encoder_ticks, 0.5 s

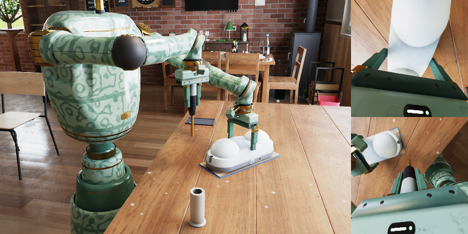R joints 97 6 -90 93 125 -110 154, 421 43 246, 0 0 -100, -52 -85 0, 30. L joints 66 19 -64 64 92 -107 -46, 573 160 79, 1 -1 -100, -88 47 -1, 110. Torso joints 335. Base. Camera 872 -880 542, -47 82 -32, 87 49 -2
3149,2114,1028,3106,3475,798,3801,30,2797,2269,1316,2780,3093,825,1530,110,335,0,0,2048

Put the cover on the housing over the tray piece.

3150,2114,1028,3106,3475,798,3801,0,2844,2294,1319,2846,3180,734,1612,110,335,0,0,2048
